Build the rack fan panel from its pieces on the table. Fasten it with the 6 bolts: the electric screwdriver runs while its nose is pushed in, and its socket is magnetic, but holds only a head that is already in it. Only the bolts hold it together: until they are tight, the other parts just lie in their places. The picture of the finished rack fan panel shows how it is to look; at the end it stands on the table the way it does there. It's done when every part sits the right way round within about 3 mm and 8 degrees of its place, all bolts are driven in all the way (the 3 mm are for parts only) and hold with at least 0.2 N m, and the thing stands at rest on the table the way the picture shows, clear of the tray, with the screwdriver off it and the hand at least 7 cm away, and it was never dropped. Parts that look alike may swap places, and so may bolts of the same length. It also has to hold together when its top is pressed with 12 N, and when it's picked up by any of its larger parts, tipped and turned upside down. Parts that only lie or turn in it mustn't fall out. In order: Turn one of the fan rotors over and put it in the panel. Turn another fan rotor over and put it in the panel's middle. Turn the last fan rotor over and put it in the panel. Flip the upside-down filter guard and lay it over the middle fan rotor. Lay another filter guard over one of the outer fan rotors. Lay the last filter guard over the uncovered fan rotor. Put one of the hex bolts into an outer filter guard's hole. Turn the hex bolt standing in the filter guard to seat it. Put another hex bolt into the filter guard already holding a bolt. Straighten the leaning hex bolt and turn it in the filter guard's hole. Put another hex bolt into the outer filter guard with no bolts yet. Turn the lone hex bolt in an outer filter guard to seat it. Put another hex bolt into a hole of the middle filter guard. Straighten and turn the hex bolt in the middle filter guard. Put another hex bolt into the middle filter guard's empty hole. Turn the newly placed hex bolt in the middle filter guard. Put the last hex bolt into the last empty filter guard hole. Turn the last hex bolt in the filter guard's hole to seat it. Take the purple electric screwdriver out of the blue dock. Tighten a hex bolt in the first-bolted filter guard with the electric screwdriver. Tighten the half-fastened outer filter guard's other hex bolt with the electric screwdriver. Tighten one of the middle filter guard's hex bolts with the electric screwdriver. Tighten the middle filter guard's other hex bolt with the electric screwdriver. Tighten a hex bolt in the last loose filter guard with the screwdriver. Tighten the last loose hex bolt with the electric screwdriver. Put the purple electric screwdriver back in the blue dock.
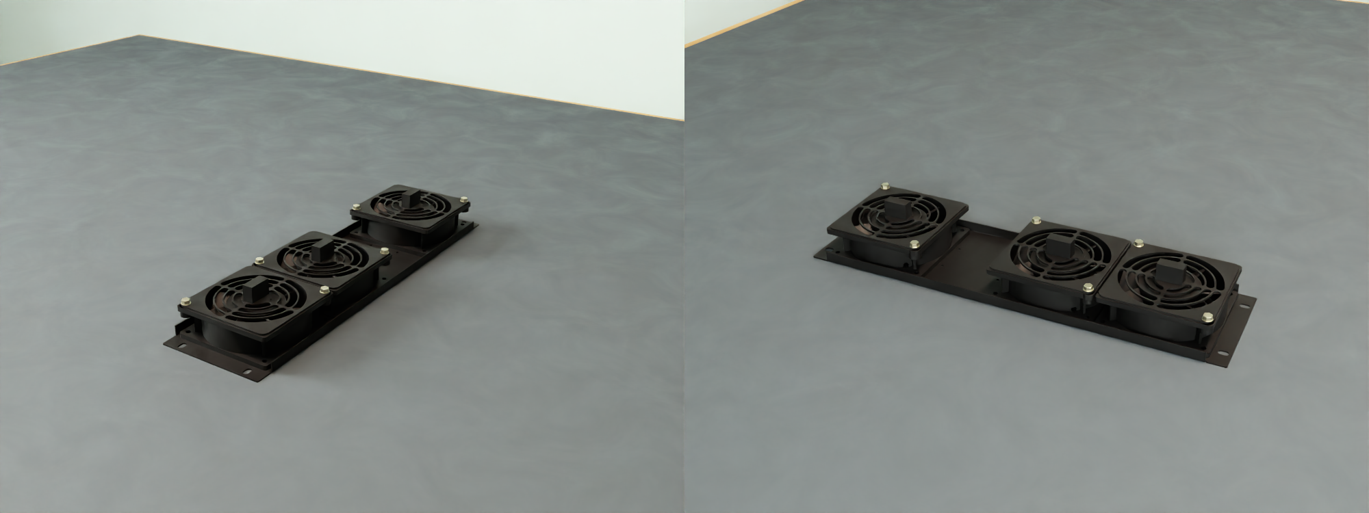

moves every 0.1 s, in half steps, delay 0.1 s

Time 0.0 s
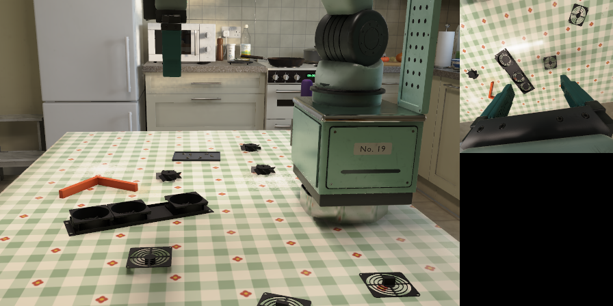C515 R476521460500600500509500400094e536421499

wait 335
R499502503
R498504510501500497500
R496512520503500492500
R490522535507500486500
R484534551507500481500
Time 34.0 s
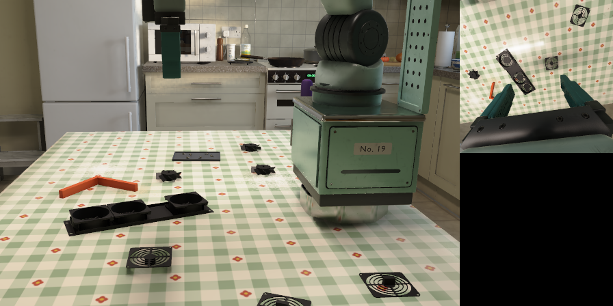C515 R476523463504600501509501400094e533423498

R481546568509500476500
R480552575510498473500
R479556583508496474500
R480560584509494476500
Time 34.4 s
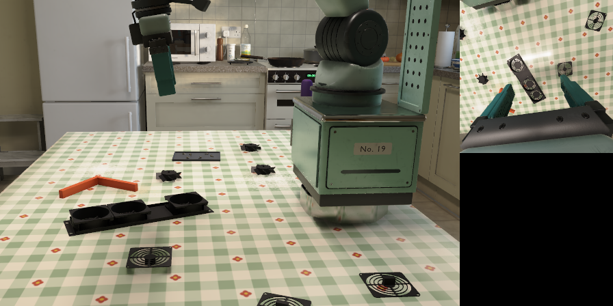C515 R472531475518598507511505401094e523427498

R481558582508494479500
R480558584507494477500
R482556585506494480500
R482556585504492480500
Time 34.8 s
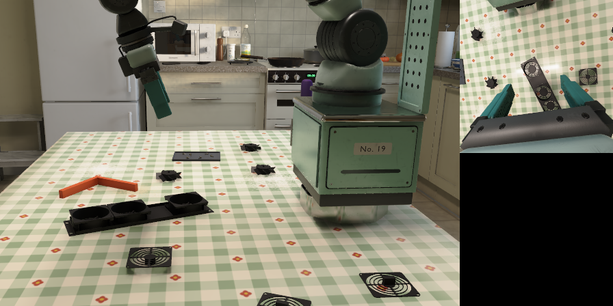C515 R468544494535593513516508402094e508437501

R483558587504492480500
R484556585504494480500
R485556586504494480500
R487554586502492481500
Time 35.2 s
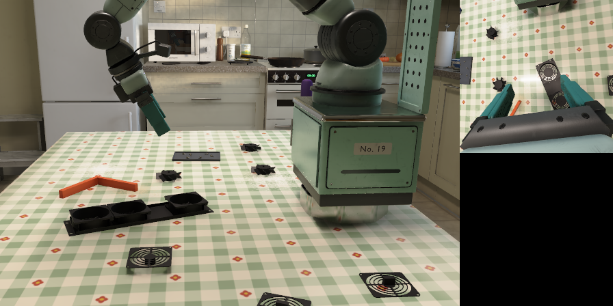C515 R464556512548586518522508403094e495449506

R487556590502492481500
R487554590502492481500
R487552590503492483500
R487552592502494481500
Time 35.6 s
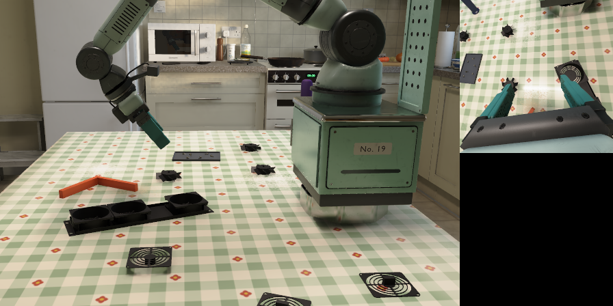C515 R461567530558578522529506404094e485464513

R486552588501494482500
R487550586501494484500
R490544578500494485500
R491536561500494487500
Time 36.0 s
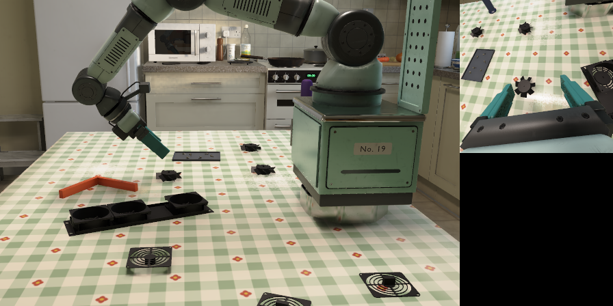C515 R458580552568569526534502406094e477487525

R494526545500496491500
R497516528
hold
R499502503
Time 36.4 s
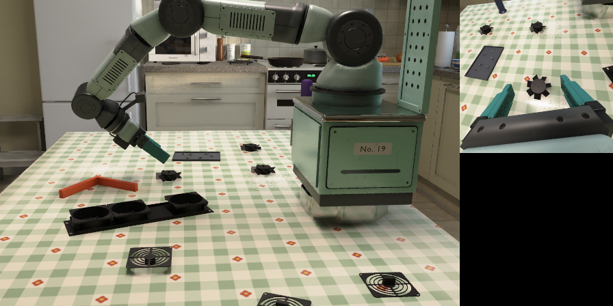C515 R457584560571565527536500407094e476494528

hold
hold
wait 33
R500504500500500500497
R504510500
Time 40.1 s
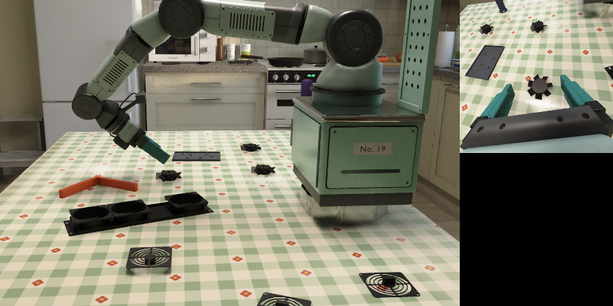C515 R457585560571565527536500407094e476494528

R509520500
R514534502500498500500
R516542501
R512538501
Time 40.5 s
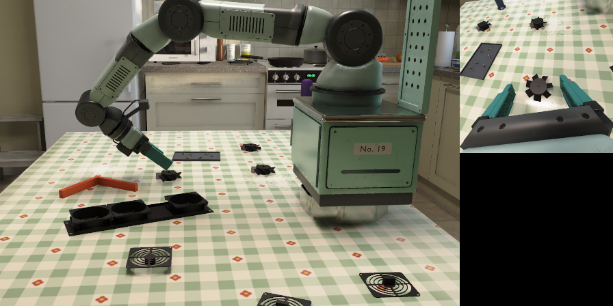C515 R459590561571565528537500407091e476496528

R507530501
R503524501500500500503
R500520500
R498512501
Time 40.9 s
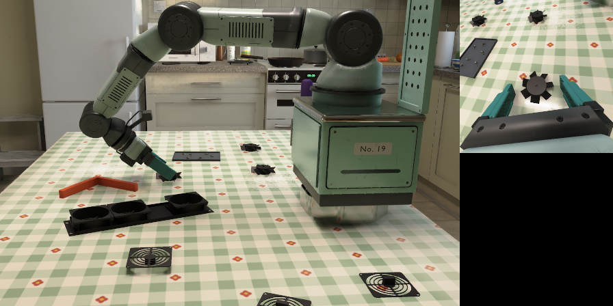C515 R460597561571565528537500407094e475502529

R500508500500500500497
hold
hold
hold
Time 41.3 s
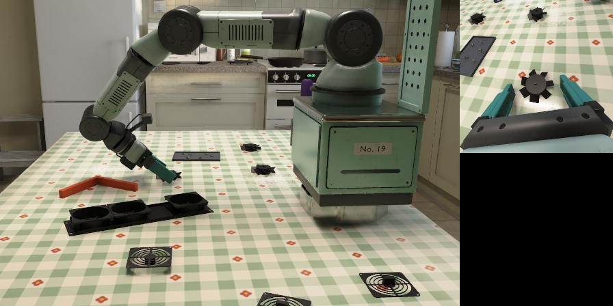C515 R461598561571565528537500407091e475503529

R500500500500500500497
hold
R500500500500500500497
hold
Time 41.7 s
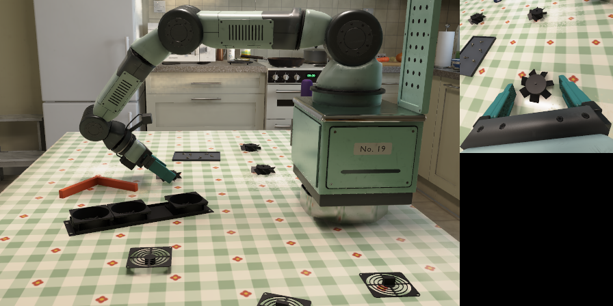C515 R460598561571565528537500407085e475503529

R500498500500500500497
hold
R500500500500500500497
hold
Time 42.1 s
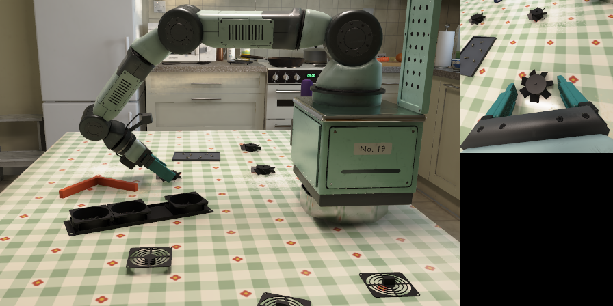C515 R460597561571565528537500407079e475503529

R500500500500500500497
hold
R500500500500500500497
hold
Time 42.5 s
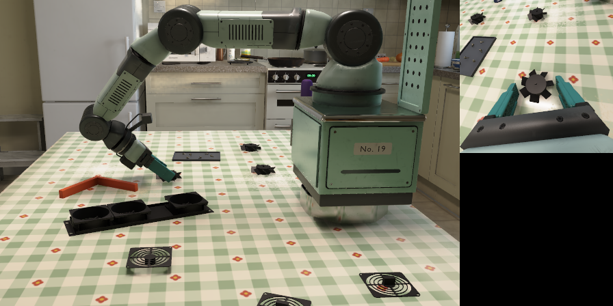C515 R460597561571565528537500407073e475503529

R500500500500500500497
hold
R500500500500500500497
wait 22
R500496500501502502500
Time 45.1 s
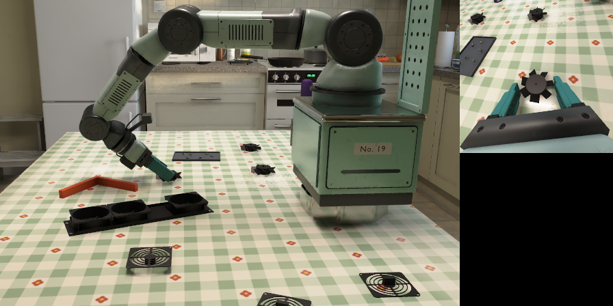C515 R460597561571565528537500407069e475503529

R502492499499506507500
R504482500495514518500
R509476500493524528500
R511470499492536539500
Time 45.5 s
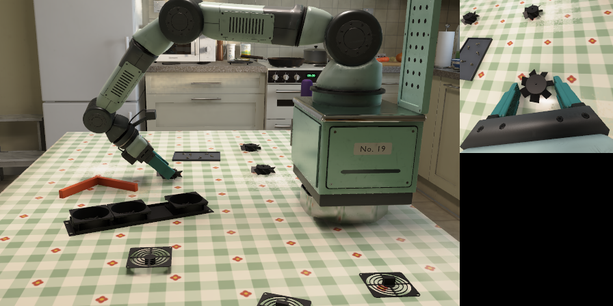C515 R461594561565573519527501404069e477492532

R512470497491542548500
R514472496494546554500
R514478496498544554500
R513482499504546556500
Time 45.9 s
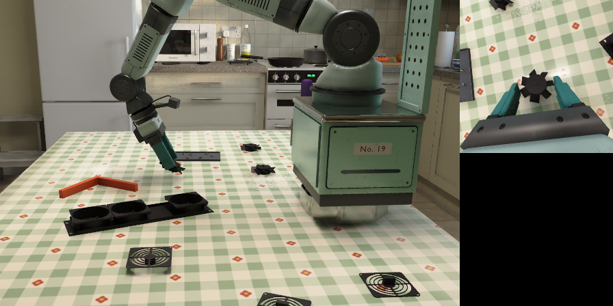C515 R464589560536593500495502400069e486468541

R510486498506544552500
R513488499513544551500
R513490500518546553500
R513494500522546552500
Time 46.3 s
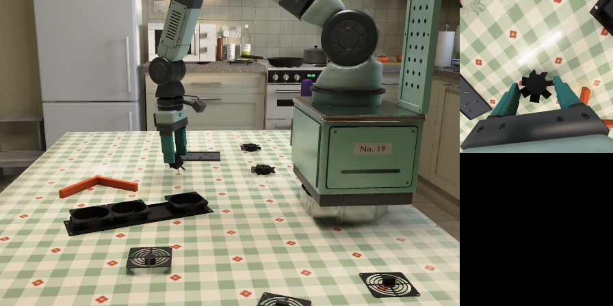C515 R467587560503600501466502406069e494455543

R512498501525546548500
R511500499529544544500
R512502501533544542500e470520454
R512506503538544540500
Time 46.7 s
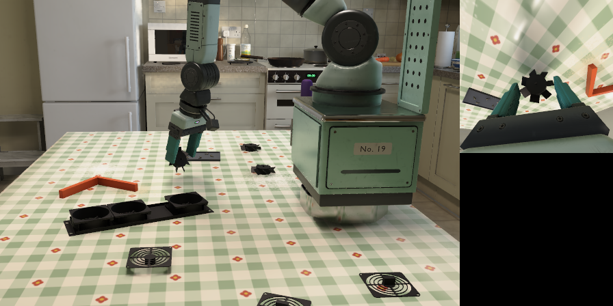C515 R469586560473593524436501423069e497450539

R513510505541546536500
R512512503544544533500e439580407
R514514502544542528500
R513516499539534522500
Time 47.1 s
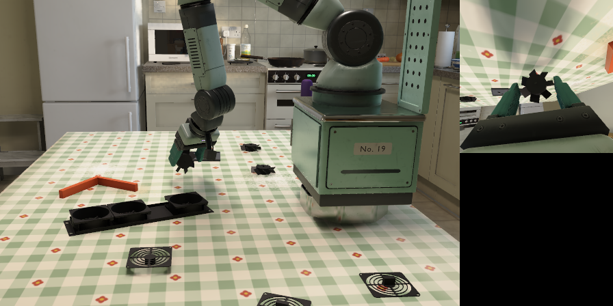C515 R473588561466569563412501452069e483467519

R508518494529526515500
R508520488511514506500
R509518481495506498500
R509518476481502491500
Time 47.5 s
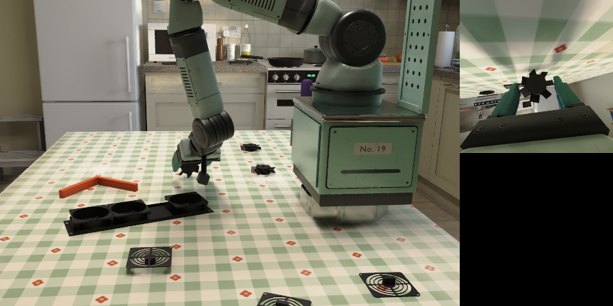C515 R475592558471560574407500464069e480476510

R507520477468500488500
R506520484460498485496
R504518485455498483509
R505516487451500481500
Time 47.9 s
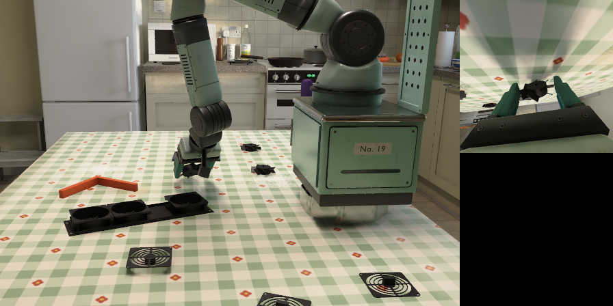C515 R477596554478580556407500463069e483467521

R504514489451500481500
R504514489451500481500
R502512490451500481500
R501510493454498482500
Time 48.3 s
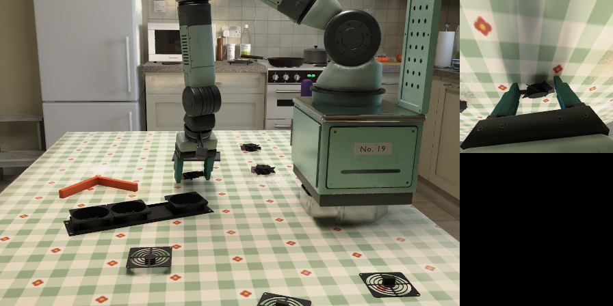C515 R478599552491596525407500464069e488461535

R503508497458498484500
R501508497468500488500
R502506499481500491521
R502504499491500495500
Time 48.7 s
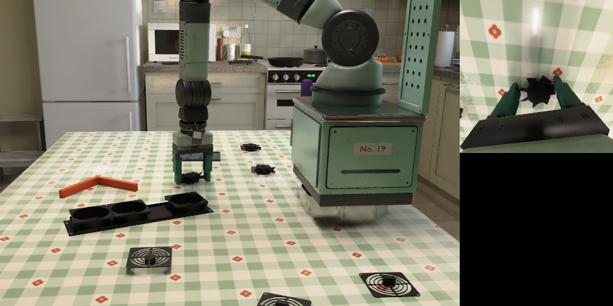C515 R478600551499600503407500463069e490461541

hold
hold
R498500501498500501500
R499496498492500497500
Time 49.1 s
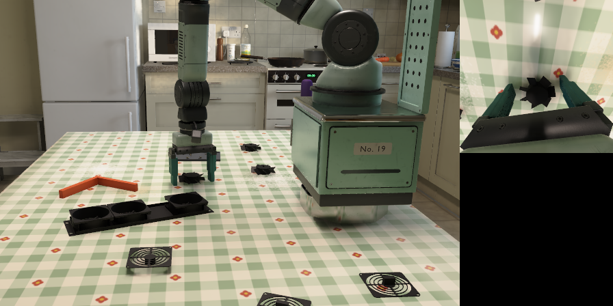C515 R478600551500600500407500463090e490461541

R499490498484502494500
R499480498468504488500
R500472500455506483500e503508525
R500468500450506481500
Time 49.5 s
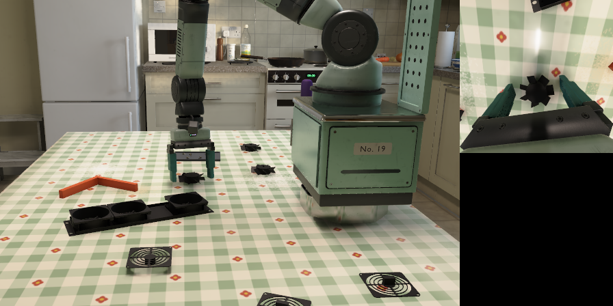C515 R478596551508597478406500466090e490462544

R500468500453506484497
R502476499465504487496
R502486499479502492509
R500494500489502496497
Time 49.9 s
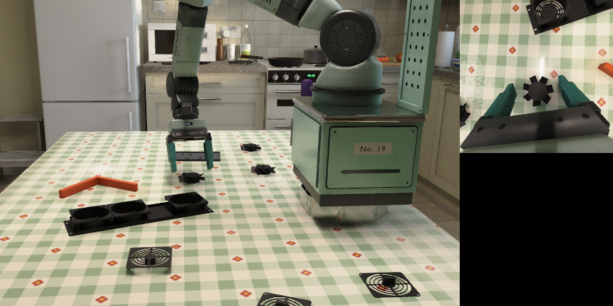C515 R478592551515588455405500468086e491465550

R500500500497500499497
R499502498500500500497
hold
hold
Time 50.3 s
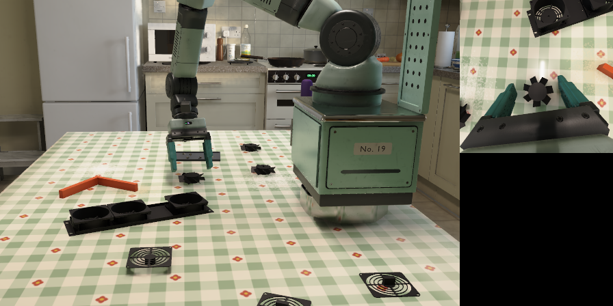C515 R478591551515587453405500469085e491466552

hold
R500500500500500500497
hold
R500500500500500500497
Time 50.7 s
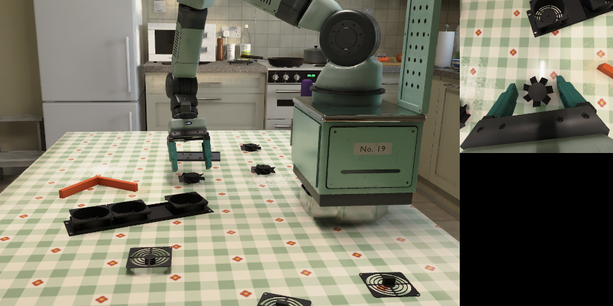C515 R478591551515587453405500469079e491466552

hold
R500500500500500500497
hold
R500500500500500500497
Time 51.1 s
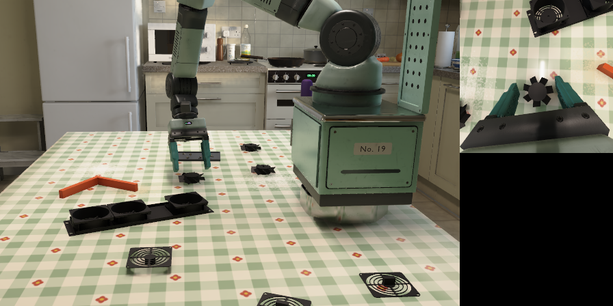C515 R478591551515587453405500469073e491466552

hold
R500500500500500500497
hold
R500500500500500500497
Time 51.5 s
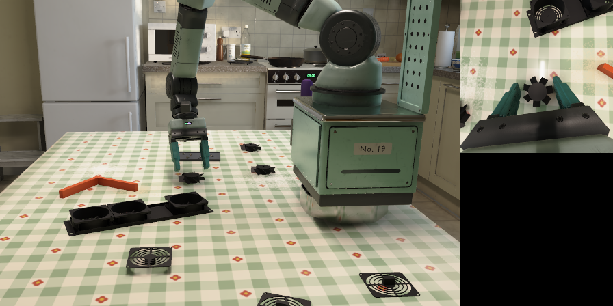C515 R478591551515587453405500469067e491466552

hold
R500500500500500500497
hold
R500500500500500500497
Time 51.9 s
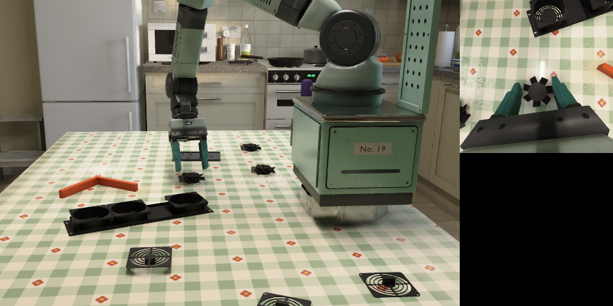C515 R478591551515587453405500469061e491466552

hold
R500500500500500500497
hold
R500500500500500500497
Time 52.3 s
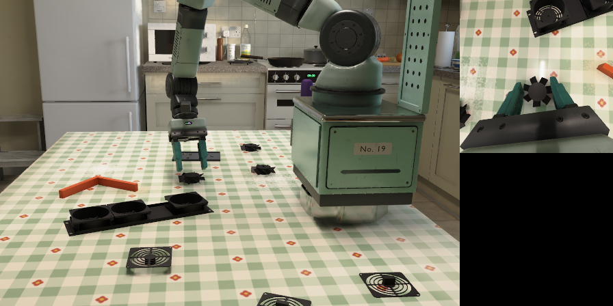C515 R478591551515587453405500469055e491466552

hold
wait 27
R500500500500498500500
R501500502500490500500
R503498503500476500500
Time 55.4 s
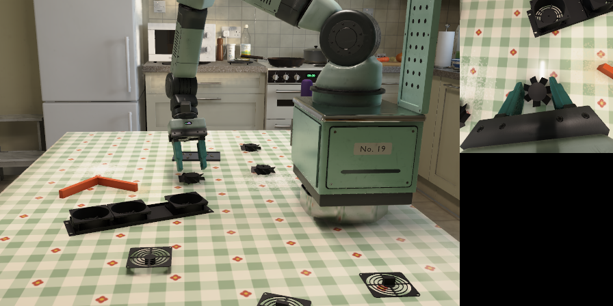C515 R478591551517587453406500466052e491467551

R505498502500456500500
R506498504500440500500
R507498506500432500500
R505498506500430500500
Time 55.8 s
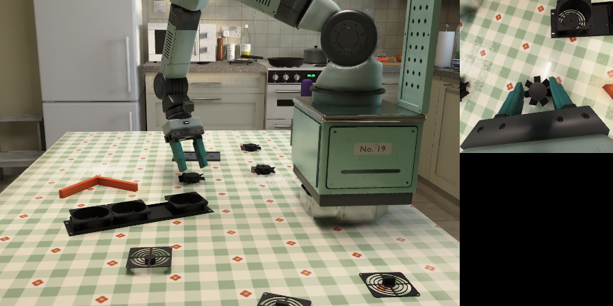C515 R479591552533587463426500432052e488468546

R503500505500436500500
R503500505500448500500
R502500504500468500500
R501502502
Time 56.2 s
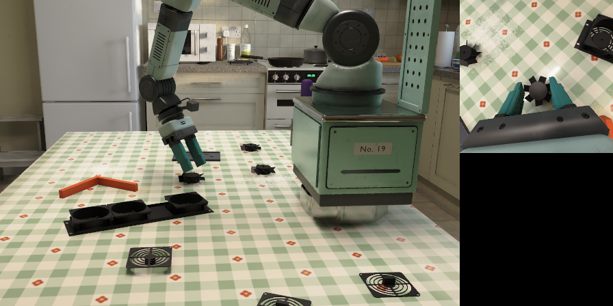C515 R480591553544587478456499410052e485469540

R500502500502498499500
hold
R500500500500500500500
hold
